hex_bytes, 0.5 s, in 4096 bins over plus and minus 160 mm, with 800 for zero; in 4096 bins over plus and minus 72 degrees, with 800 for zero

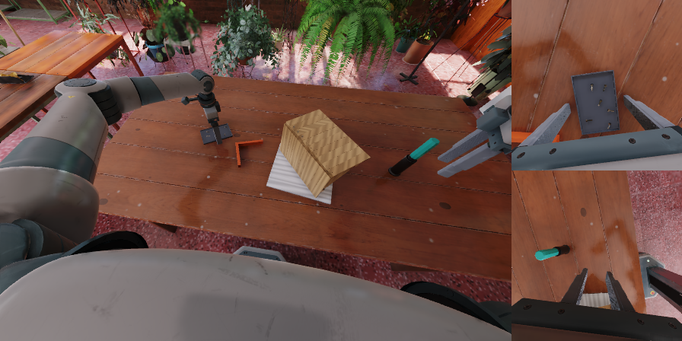R 512 382 255, 0 100 0, -50 0 -87, 44. L -201 625 617, 0 100 0, -37 0 93, 128. Base. Camera 639, 0 85 53, 100 0 0

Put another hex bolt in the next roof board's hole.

800800800800800800A897FF7F96E6800800800008800800800
